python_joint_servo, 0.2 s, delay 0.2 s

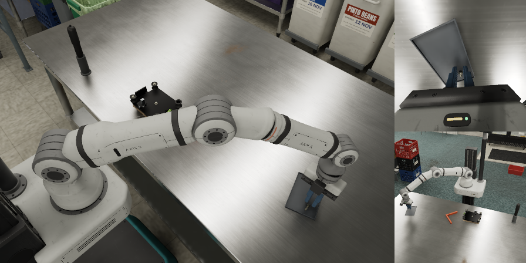R joints 43 69 49 -7 70 140, 556 -501 24, -18 0 -98, 0 -100 0, 14. Torso joints 460. Base. Camera -43 -594 923, 47 46 -75, 70 -72 -1
arm.servo_j([0.752, 1.200, 0.848, -0.130, 1.229, 2.436])
arm.gripper.move(0.014)
torso.move(0.460)
base.move(0.000, 0.000, 0.000)

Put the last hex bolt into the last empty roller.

arm.servo_j([0.752, 1.210, 0.843, -0.130, 1.223, 2.437])
